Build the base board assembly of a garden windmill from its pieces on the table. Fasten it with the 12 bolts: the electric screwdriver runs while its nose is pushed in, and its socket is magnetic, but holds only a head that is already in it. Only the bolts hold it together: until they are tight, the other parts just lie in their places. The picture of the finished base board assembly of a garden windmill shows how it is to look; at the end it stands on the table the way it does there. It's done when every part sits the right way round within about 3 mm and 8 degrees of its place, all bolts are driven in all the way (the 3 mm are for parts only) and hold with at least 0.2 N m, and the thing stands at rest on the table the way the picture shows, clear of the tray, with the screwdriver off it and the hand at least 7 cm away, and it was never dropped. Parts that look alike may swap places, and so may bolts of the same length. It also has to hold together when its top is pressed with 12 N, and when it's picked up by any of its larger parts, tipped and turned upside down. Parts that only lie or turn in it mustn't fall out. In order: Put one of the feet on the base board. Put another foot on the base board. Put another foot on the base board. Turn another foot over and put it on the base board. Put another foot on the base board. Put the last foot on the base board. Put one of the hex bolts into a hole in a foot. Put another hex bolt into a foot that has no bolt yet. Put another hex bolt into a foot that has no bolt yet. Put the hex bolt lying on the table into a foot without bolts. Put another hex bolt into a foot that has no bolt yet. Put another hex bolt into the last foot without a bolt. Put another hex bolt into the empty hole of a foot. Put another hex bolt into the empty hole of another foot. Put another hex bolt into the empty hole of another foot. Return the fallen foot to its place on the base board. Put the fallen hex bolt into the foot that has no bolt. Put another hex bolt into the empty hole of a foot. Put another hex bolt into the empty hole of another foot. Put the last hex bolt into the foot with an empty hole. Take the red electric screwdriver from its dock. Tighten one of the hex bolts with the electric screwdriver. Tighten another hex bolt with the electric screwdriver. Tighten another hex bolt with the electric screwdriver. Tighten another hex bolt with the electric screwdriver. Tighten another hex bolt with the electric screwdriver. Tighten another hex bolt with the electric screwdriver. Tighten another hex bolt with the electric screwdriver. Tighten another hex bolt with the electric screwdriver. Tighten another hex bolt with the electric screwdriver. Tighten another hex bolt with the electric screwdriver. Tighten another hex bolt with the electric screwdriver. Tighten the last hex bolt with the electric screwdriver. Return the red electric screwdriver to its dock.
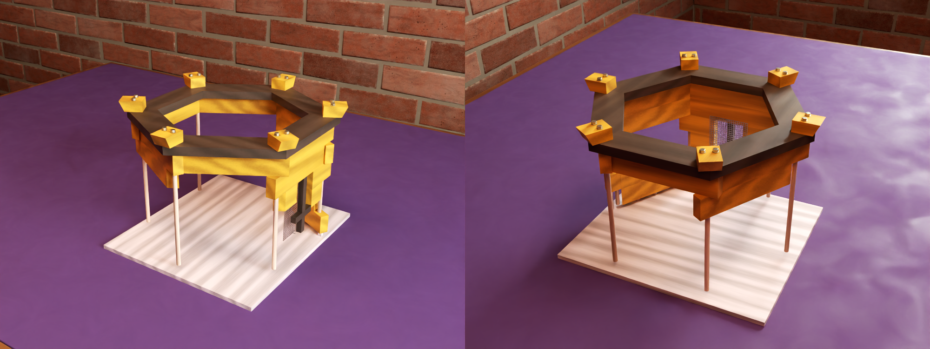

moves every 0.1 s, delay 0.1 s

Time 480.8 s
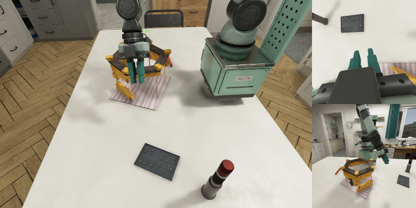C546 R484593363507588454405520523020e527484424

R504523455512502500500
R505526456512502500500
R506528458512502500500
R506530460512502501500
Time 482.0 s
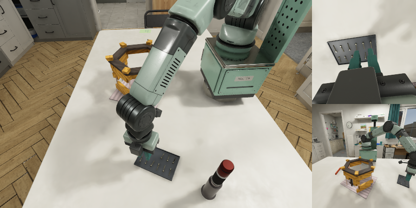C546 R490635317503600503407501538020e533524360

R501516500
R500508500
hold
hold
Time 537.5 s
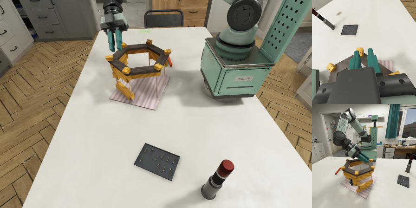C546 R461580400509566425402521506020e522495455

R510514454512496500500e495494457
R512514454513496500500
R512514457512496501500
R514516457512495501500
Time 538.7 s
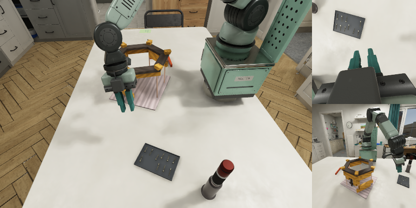C546 R478605343515596474401514495020e520499397

R511533468511495506500
R511536470511495507500
R511538473511495507500
R509538478509496507500
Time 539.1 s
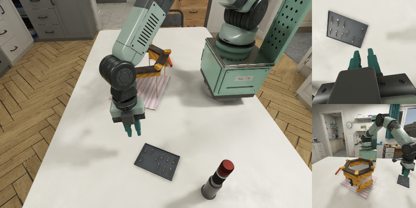C546 R483619328507599492401507489020e524510377

R506536484507496506500
R504533488505497504500
R502528492
R500519497
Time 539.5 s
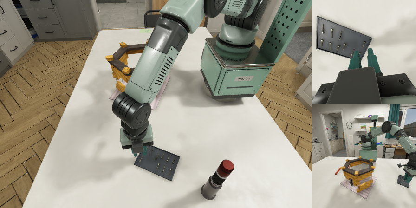C546 R486635320500600504401500484020e528524363

R500513499
R500506500
hold
hold
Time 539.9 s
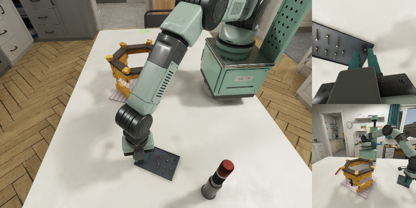C546 R486642319499600504401500484020e528529362

hold
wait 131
R500500500500501500492
R500501500500506500500
R500503499500512500500
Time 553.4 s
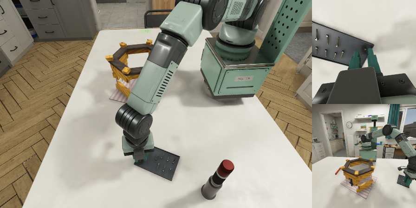C546 R486642320499600504401500486020e528529362

R500503499500515500500
R499503499500516500500
R499504499500516500500
R500505499501516500500
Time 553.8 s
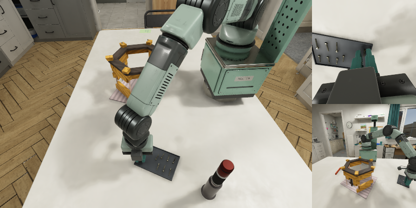C546 R486643319500600504400500505012e529531361

R500505498500516500500e505507494
R499504499500515500500
R499504499500510500500
R499506499500504500500
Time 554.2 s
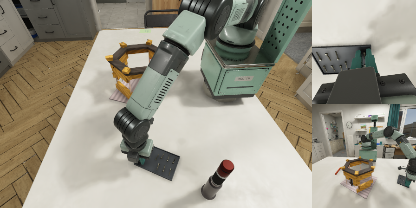C546 R485645319501600505404500529012e530534359

R500504500500501500500
R500504500500500500488
hold
hold
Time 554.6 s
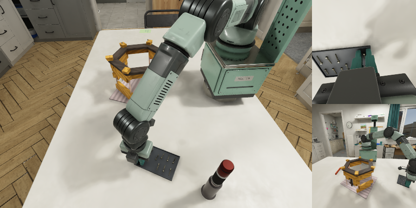C546 R485646318501600505406500533012e530535358

hold
hold
hold
hold
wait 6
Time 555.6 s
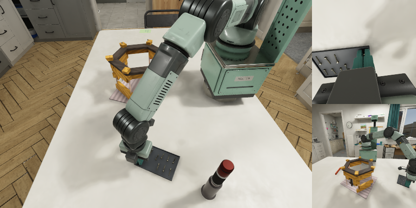C546 R485645319501600505406499533006e530535358

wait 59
R502502500
R502497499
R503489500
R501476503498499499500
R501466506495498497500
R503459513491496495500
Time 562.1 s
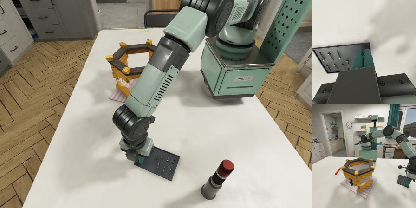C546 R485640319502600503405501532006e530530360

R504457521487495493500
R505459526485495493500
R507463528484495494500
R508464531484495495500
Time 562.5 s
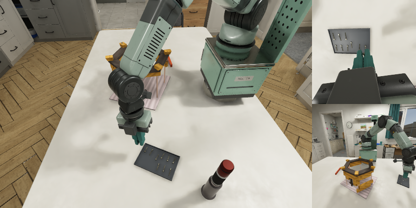C546 R487622327510598486404513525006e525509376

R507465535484496496500
R508468537484496497500
R510469538483497498500
R511471538484498499500
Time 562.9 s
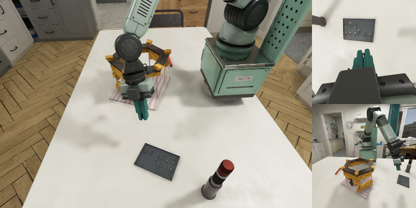C546 R491607342516592464404523514006e521495403

R512473540484498500500
R513474541484498501500e510487565
R513474541484499502500
R513475541484500503500
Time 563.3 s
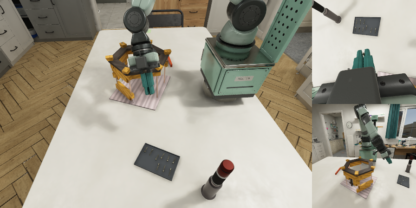C546 R496595359516581443403524506006e524487432

R513477540485501503500
R512477543485501504500
R510478543485502505500
R510479544484503505500
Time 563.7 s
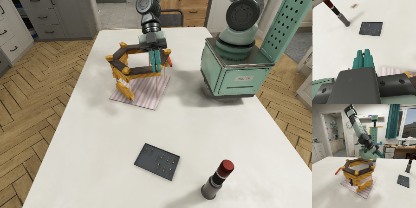C546 R502585377511567426402519502006e534485459

R510480543485504506500
R509481545485505507500e541508545
R508483546485506507500
R508488547486506507500
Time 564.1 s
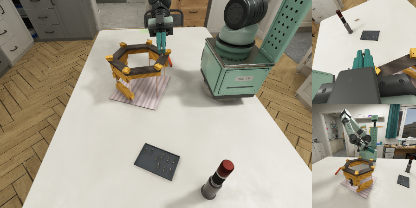C546 R507576397500549413401509505006e551488482

R508493548487507507500
R508500546487508507500
R509508546488510508500
R508518537490509507500
